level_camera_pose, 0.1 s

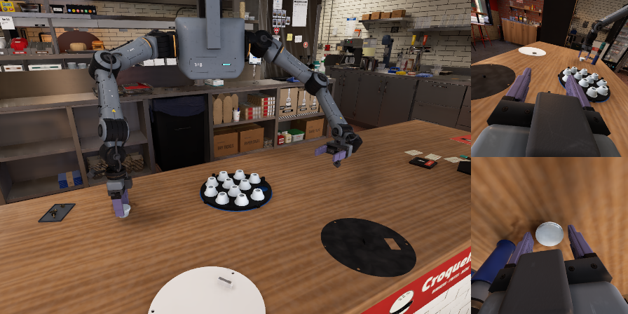R -413 561 883, 0 100 0, 15 0 -99, 72. L 364 430 1060, -75 0 -66, -66 0 75, 72. Base. Camera 597, 0 38 92, 100 0 0
R397640471500600500515500401072 L591607515425500434434500575072 B500500500

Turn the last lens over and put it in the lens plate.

R397641471500600500515500401072
